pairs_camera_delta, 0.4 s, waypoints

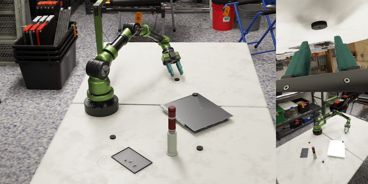R 215 -105 2254, 30 86 -41, 94 -19 29, 44. Camera 1019, -4 -88 -47

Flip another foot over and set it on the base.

position x=+1 y=+17 z=+9
